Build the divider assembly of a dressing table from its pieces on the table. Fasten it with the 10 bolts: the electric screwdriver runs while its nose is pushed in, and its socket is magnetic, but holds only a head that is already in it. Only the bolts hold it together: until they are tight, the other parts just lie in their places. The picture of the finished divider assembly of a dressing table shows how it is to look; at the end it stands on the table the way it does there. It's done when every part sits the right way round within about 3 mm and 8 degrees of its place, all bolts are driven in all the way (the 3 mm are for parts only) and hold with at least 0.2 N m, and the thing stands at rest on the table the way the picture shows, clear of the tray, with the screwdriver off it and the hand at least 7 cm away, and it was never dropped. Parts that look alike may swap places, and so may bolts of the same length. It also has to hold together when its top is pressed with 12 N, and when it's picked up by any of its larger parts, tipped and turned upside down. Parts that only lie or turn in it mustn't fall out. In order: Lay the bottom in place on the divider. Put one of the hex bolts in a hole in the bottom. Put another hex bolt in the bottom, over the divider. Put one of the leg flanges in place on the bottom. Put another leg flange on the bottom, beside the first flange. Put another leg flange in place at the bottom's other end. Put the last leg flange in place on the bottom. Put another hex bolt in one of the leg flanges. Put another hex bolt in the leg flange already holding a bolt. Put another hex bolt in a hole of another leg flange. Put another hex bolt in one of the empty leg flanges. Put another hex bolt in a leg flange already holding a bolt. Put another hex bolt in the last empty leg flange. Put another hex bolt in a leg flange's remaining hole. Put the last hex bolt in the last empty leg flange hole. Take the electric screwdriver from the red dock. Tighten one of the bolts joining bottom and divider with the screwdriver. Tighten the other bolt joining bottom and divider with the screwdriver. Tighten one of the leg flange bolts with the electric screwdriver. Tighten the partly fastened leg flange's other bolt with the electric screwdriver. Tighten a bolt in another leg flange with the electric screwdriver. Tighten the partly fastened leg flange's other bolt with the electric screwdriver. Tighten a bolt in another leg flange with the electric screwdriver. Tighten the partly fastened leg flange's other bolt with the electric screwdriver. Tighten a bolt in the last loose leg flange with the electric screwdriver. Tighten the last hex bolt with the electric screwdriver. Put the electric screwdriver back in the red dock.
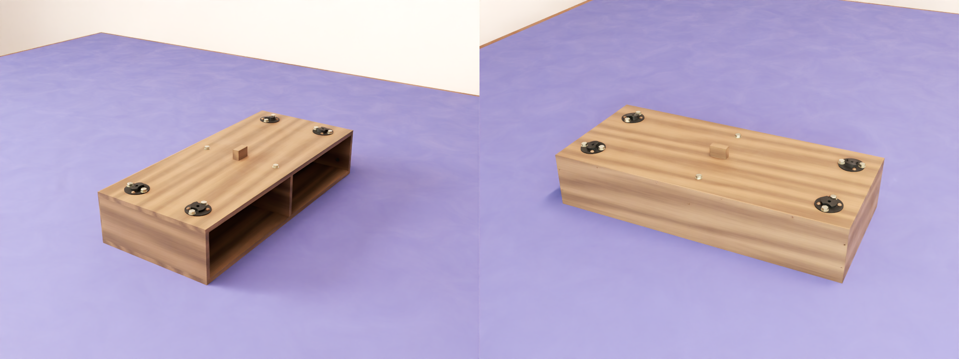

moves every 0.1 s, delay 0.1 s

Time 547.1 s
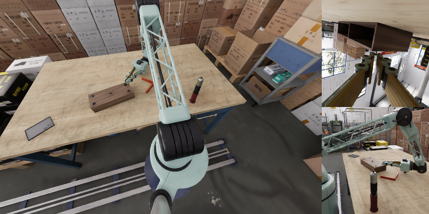C555 R432645412457501410590505457006e481543429

R500502501
hold
R500500500
R500501500
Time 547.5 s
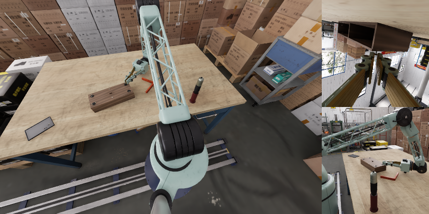C555 R432645412457501410590505457006e481543429

hold
hold
hold
hold
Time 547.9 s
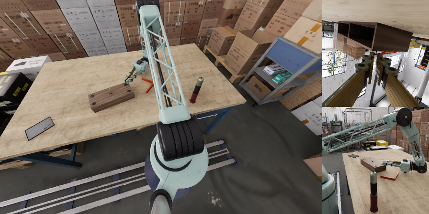C555 R432645412457501410590505457006e481543429

hold
hold
hold
hold
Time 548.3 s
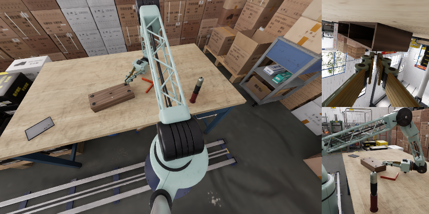C555 R432645412457501410590505457006e481543429

hold
hold
hold
hold
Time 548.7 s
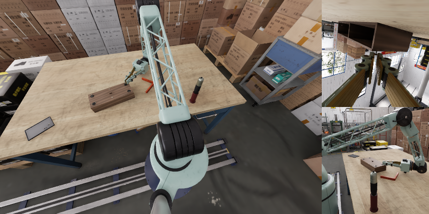C555 R432645412457501410590505457006e481543429

hold
hold
hold
hold
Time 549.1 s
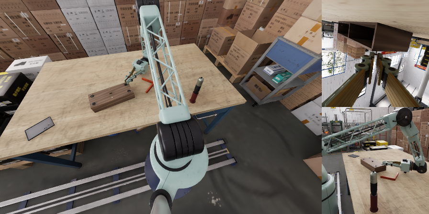C555 R432645412457501410590505457006e481543429

hold
hold
hold
hold
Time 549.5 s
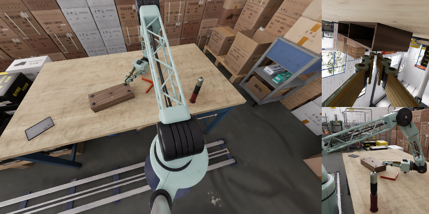C555 R432645412457501410590505457006e481543429

hold
hold
hold
hold
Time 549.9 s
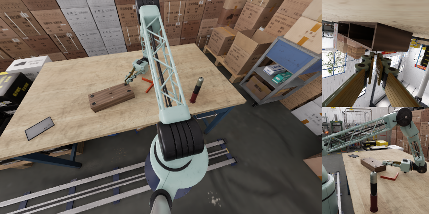C555 R432645412457501410590505457006e481543429

hold
hold
hold
hold
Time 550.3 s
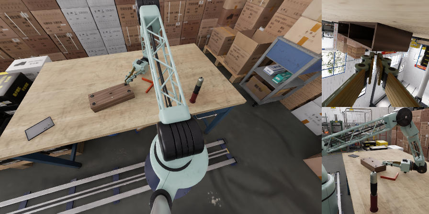C555 R432645412457501410590505457006e481543429

hold
hold
hold
R500502501
